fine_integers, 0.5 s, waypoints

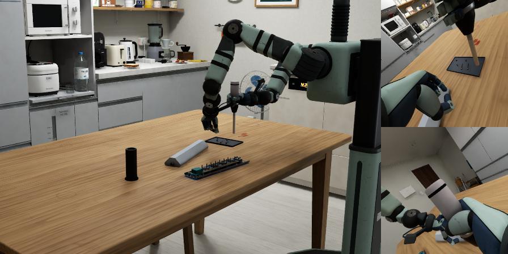R 423 185 979, -33 94 -1, 94 33 2, 0, tips 12 41 100, 18 42 103, 4 30 97, -9 36 99. L 457 253 841, -13 -28 -95, -90 43 0, 2, tips 14 -29 90, 15 -50 92, 6 -36 62, -9 -34 55. Base. Camera -742 1837 1326, 63 -75 -23, -76 -65 1
42318,18548,97924,-9510,-13728,-9636,0,1243,4131,9962,1784,4248,10266,423,2996,9747,-891,3590,9875,45655,25347,84149,15354,-24181,2389,151,1427,-2904,9016,1522,-5020,9186,566,-3610,6232,-859,-3393,5511,0,0,0

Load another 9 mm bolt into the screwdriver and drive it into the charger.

42270,18546,97999,-9543,-13792,-9617,0,2196,6382,8646,1592,2011,8704,423,2799,9622,-891,3490,9776,45621,25342,84181,15350,-24183,2417,159,1438,-2931,9019,1518,-4975,9179,564,-3616,6180,-860,-3381,5486,1504,-5251,0
